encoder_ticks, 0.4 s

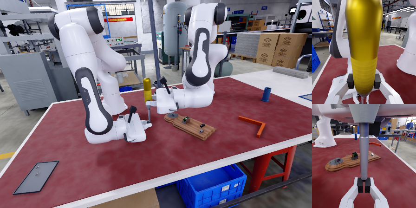R joints -21 35 14 137 79 84 10, 459 -200 95, 0 100 0, 100 0 0, 3. L joints 42 32 -3 112 112 78 33, 460 -188 219, -26 -97 1, -97 26 0, 33. Camera 1099 -320 519, -87 22 -44, 28 96 -6
1805,2449,2205,3605,2944,3000,2162,3,2530,2417,2010,3327,3321,2936,2428,33

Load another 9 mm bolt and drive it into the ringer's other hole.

1805,2448,2205,3607,2944,3000,2163,17,2530,2419,2010,3327,3321,2937,2426,0
